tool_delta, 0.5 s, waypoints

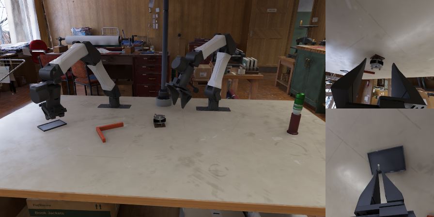R -550 418 1012, -26 95 16, 65 5 76, 11. L 84 392 1120, -43 85 -31, 57 -2 -82, 68. Camera 476, 0 35 94, 100 0 0

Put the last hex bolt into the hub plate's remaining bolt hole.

R394627413517459492497 L515549492520499530501
